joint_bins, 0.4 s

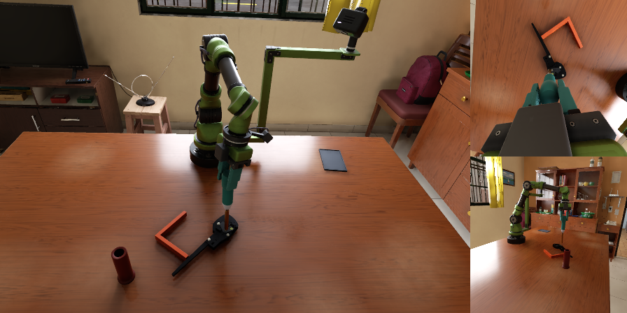R joints -9 18 4 84 -37 91 47, 438 58 255, 8 -14 -99, -86 -51 0, 37. Camera 1037 26 797, -79 7 -61, 4 100 5

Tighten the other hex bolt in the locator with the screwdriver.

131 124 127 133 130 126 124 73
